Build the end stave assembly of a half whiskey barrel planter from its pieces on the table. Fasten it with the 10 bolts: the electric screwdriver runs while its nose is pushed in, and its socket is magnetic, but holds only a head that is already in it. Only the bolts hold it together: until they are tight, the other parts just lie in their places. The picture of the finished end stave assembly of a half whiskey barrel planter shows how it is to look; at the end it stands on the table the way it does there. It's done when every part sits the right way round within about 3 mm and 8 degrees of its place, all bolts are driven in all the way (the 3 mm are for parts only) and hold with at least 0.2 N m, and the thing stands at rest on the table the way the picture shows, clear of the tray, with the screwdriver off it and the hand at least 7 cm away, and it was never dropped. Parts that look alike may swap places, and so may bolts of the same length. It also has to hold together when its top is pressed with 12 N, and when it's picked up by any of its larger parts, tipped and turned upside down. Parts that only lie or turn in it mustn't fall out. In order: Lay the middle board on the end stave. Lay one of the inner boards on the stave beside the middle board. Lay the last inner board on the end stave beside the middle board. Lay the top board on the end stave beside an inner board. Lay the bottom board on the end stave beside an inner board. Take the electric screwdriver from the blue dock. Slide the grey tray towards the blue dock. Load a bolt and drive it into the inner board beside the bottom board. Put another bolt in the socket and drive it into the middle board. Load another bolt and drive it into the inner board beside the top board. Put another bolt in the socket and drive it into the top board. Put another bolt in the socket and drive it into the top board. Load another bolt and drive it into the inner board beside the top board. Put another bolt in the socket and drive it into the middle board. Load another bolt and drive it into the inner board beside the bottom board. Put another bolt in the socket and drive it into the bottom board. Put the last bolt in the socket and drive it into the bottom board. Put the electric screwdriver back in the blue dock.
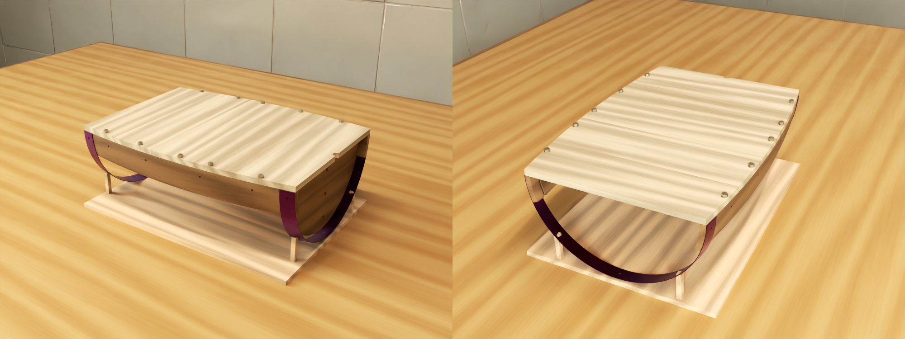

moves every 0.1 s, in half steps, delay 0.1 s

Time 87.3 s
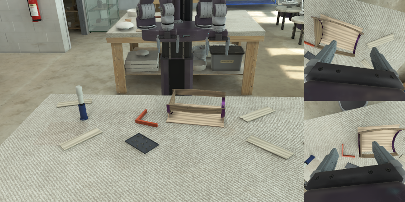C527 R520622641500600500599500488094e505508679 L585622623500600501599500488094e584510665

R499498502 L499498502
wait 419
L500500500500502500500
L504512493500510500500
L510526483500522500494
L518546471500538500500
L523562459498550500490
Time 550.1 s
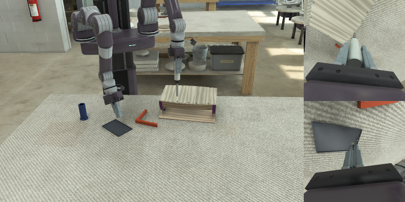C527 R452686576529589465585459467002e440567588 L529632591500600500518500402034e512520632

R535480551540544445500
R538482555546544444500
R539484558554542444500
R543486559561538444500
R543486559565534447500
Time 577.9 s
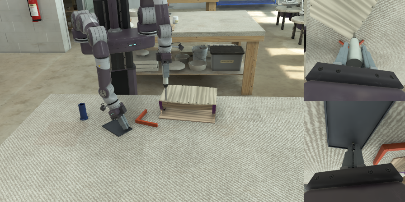C527 R459702569537592488531500595006e434580584 L514639596500600501514501401034e505521630

R500502500 L499506502
R498502500 L500506502
hold
L499506502
L499506502
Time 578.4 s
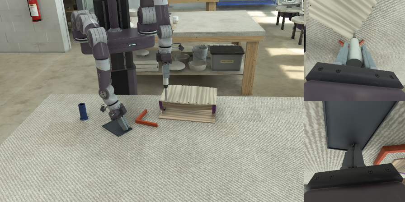C527 R459703569538592488531500595006e434581584 L514640596500600501514501401034e505522630

hold
hold
hold
L499506502
hold
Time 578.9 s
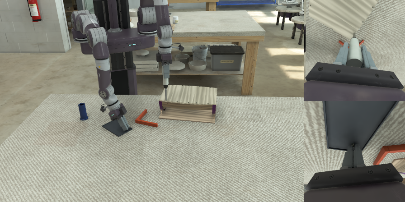C527 R459703569538592488531500595006e433581584 L514640596500600501514501401034e505522629

hold
hold
hold
L499506502
hold
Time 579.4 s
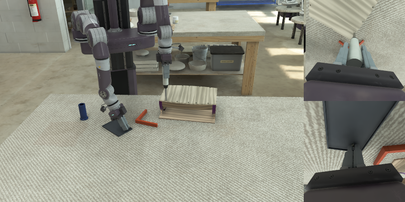C527 R459703569538592488531500595006e433581584 L514640596500600501514501401034e505522629

hold
hold
L499506502
hold
hold
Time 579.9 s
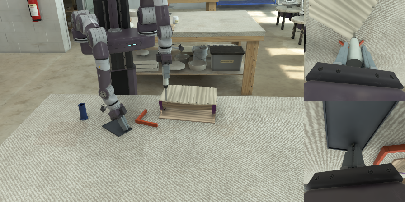C527 R459703569538592488531500595006e433581584 L514640596500600501514501401034e505522629

hold
L499506502
hold
hold
hold
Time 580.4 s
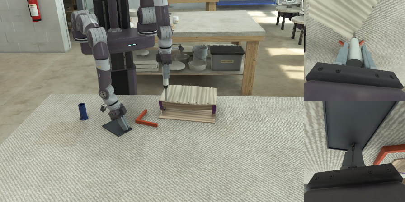C527 R459703569538592488531500595006e433581584 L514641596500600501514501401034e505523629

L499506502
hold
hold
hold
hold
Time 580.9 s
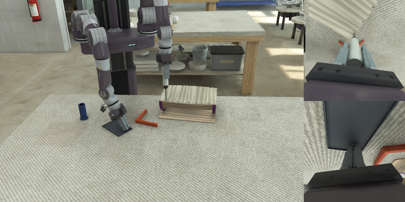C527 R459703569538592488531500595006e433581584 L514641596500600501514501401034e505523629

hold
hold
hold
hold
hold
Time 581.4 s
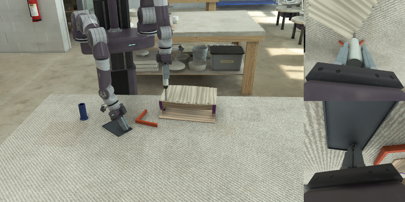C527 R459703569538592488531500595006e433581584 L514641596500600501514501401034e505523629

hold
hold
hold
hold
hold
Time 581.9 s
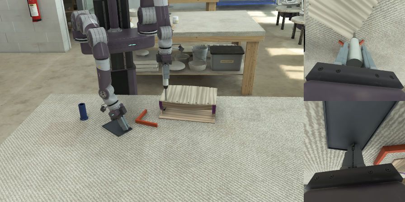C527 R459703569538592488531500595006e433581584 L514641596499600501515501401034e505523629

hold
hold
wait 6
L499504502500498500500
L499504502500494500500
L499500502500492500500
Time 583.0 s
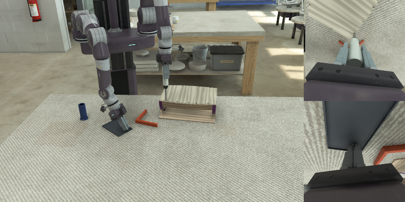C527 R459703569538592488531500595006e433581584 L514641596500600501515501401034e505523629

L499484502
L499468502
L499454502
L499450502
L499470502500500500500
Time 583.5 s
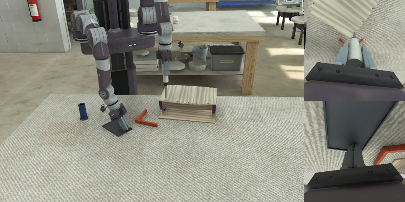C527 R459703569537592488531500595006e433581584 L514635596500600500518500402034e504519633

hold
hold
hold
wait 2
R499500502
R499498502 L498496500
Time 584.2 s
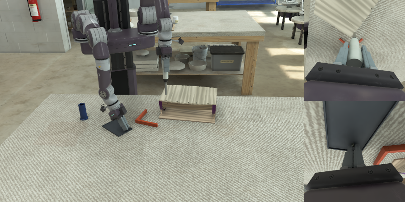C527 R459703569537592488531500595006e433581584 L514631596499600500518501402034e504517635

R499496502
hold
hold
hold
hold
hold
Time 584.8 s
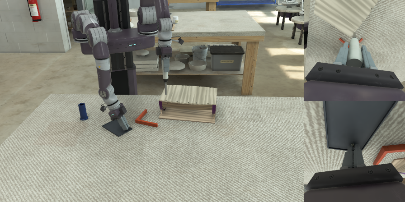C527 R459702569537592488531500595006e434580584 L514631596499600500518501402034e504517635

hold
hold
R500500502
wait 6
R498498500500500500497
hold
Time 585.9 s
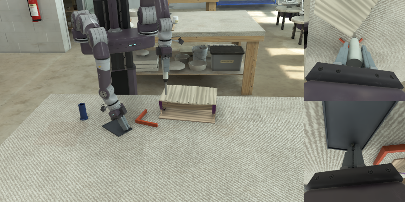C527 R459703569537592488531500595005e434581584 L514631596499600500518501402034e504517635

R499498502
hold
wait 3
R499494502500502500500
R499488502501504498500
R500474502506518492500
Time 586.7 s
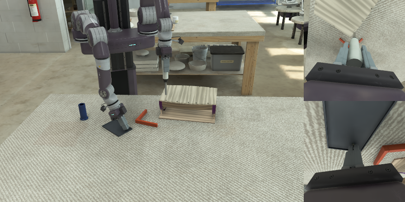C527 R459702569537592488532500595002e434580584 L514631596499600500518501402034e504517635

R501458506517538486500
R502452510528556479500
R504452516537570473500
R505458521542578469500
R509466527548576468500
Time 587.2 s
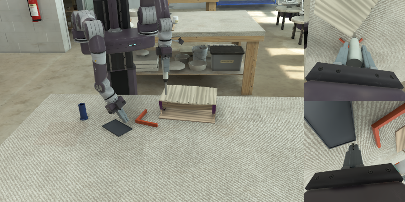C527 R460690571548587488570471566002e431572582 L514631596499600500518501402034e504517635

R510470535552574469500
R511474536556572470500
R512478542558570469500
R513482546563566470500
R516486550567562471500
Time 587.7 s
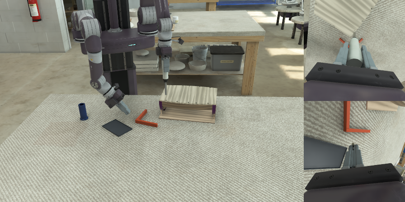C527 R463683581564576491575436484002e427570581 L514631596499600500518501402034e504517635

R517488552570560473500
R520486555572558474500
R520486559574554476500
R522486558575550478500
R525486560575546480500
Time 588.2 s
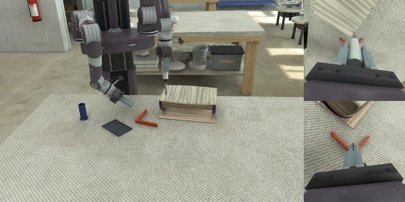C527 R469680595578563500531461414002e427576581 L514631596499600500518501402034e504517635

R520486549564536482500
R512488534542524488500
R507492519523512492500
hold
hold
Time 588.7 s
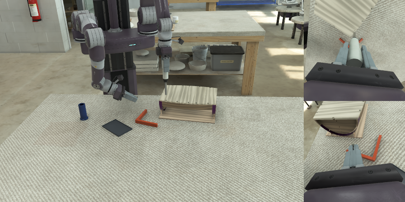C527 R473677604585552504505500400002e431581583 L514631596499600500518501402034e504517635

hold
hold
R499498502500500500500
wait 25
L497494503
L493486504500496500500
L483474504500490500500
L461460509500478500500
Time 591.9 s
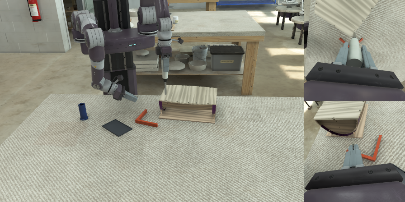C527 R473677604585552505505500400002e430581583 L513630596499600500519500402034e503516635

L438454515500468500500
L417460516500464500500
L406474519500462500500
L403492517500460502500
L408506518501460504500
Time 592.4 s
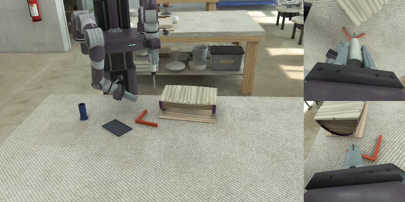C527 R473677604585552505505500400002e430581583 L496621600501600500547499412034e493509644

L417518516500464502500
L432526515500468502500
L451532512500474502500
L469530510500482502500
L484522504
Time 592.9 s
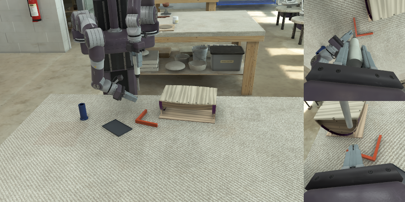C527 R473677604585552505505500400002e430581583 L476627603501600501573500431034e484512641

L495512503498496500500
L499504504
L501500504500500500500
hold
hold
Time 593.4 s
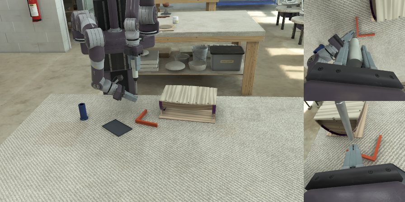C527 R473677604585552505505500400002e430581583 L474631604500600500576500434034e483514639

hold
hold
L499496502
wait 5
L500506502500504500500
L501516504500510500500
L499518504500510500500
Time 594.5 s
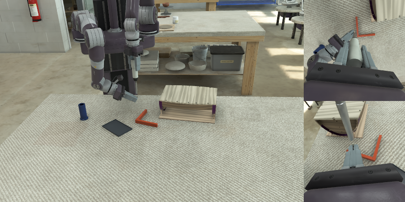C527 R473677604585552505505500400002e430581583 L474632604500600500575500433034e482515638

L499512502
L500506502
L500504502
L499502502500498500500
L497500503500494500500
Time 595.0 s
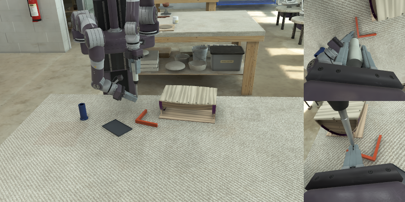C527 R473677604585552505505500400002e430581583 L474636604500600501572500430034e482517636

L497498503500492500500
L500498500500494500500
L502498500500494500500
L504498501
L503498503498496500500
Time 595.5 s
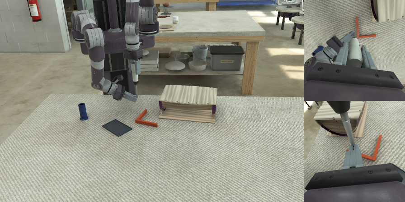C527 R473677604585552505505500400002e430581583 L473636604500600501576500435034e482517635

L501498506
L499498504500498500500
L497498503
L496498501500496500500
L498496499
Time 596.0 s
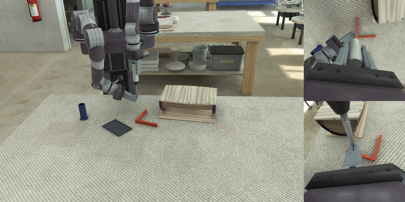C527 R473677604585552505505500400002e430581583 L474637604500600500577500436034e482517636

L500496498500500502500
L502496500500506502500
L501498504498508500500
L499498504498506500500
L499496504
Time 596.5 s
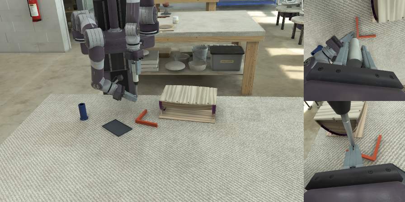C527 R473677604585552505505500400002e430581583 L474637604500600501576500435034e482518635

L499496502
hold
hold
hold
hold
R500500502500500500506
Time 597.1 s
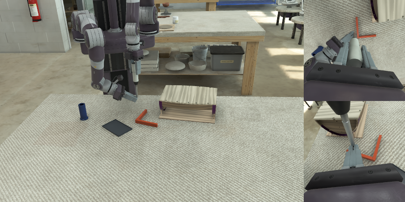C527 R473677604585552505505500400002e430581583 L474637604500600500575500434034e482518635

hold
R499498502 L501494504
R488498501498500500500 L505486505500502500500
R473498498493500506500 L513474509500504500500
R450498489480498519500 L536464522500510500500
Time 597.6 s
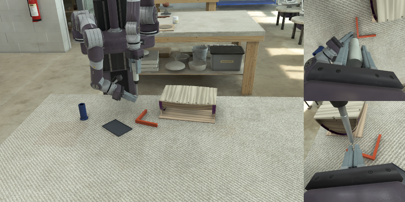C527 R471677604585553504505499400005e429581582 L475635604499600500574501433034e482517636

R431498480465494535500 L562458534500516498500
R421496472452486549500 L578464543500520498500
R417492465446480558500 L588474547501522498500
R418490460447474562500 L592484550501522498500
R420486458454468565500 L594490549500522498500e541482525
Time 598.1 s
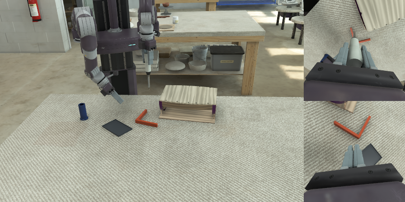C527 R450676596558580485525465409005e423567581 L494626614499600500562501421034e492509648

R421482455462468565500 L594492549500522498500
R421482453470466563500 L595494551501522498500e543488514
R423480455481462558500 L593496552501522498500
R428476456492458551500 L590496550501522498500
R430476457502450541500 L591500552501522496500
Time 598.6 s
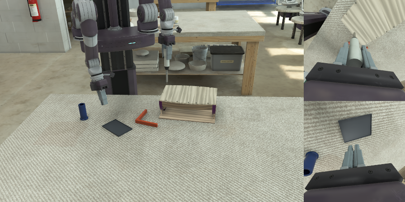C527 R429672583516595473572469438005e425551584 L520625627498600499544500410034e504505654

R430476457510440533500 L593500552501522496500
R430476457515436527500 L590500550501522498500
R433476461518434524500 L590500548501522498500
R442476465518438516500 L583502544501520498500
R448478465517444510500 L576502541501518498500
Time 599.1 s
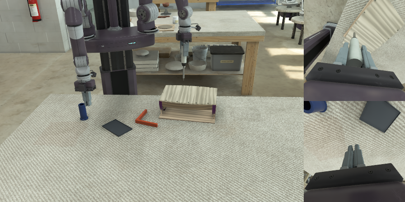C527 R411666572502599489599496488005e410540584 L545626640498600499524500403034e517507659

R454482470514452507500 L562500534501514498500
R466486477511462503500 L545498526501510498500
R478490485508478500500 L527496516501506498500
R489496497
R496498499500498502500
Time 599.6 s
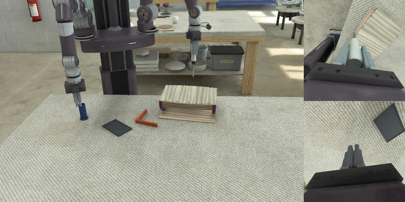C527 R402662566500600500597500522005e401537584 L558627646499600500515500401034e525509662

L499498502
hold
hold
hold
hold
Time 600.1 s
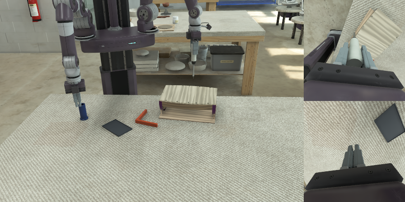C527 R402662566499600500597501523005e401537584 L558627647499600500515500401034e526510662

hold
B499500499
B492497489
B480494474
R494498508 B468491458
B459488445
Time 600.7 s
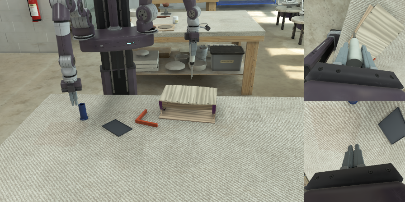C527 R393663573499600500598501517005e396537589 L554627645499600501509501400034e523510663

B453487438
B451487435
B453487438
R503498497500500500500 B460489446
B469491459
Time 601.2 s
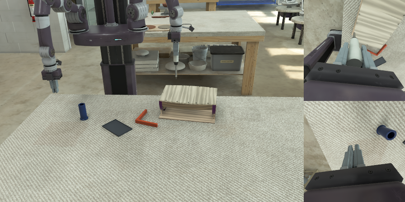C527 R357662613500600500600500494005e365537626 L530626646500600500486500401034e505510668

R503500495 B481494475
B493498490
hold
hold
hold
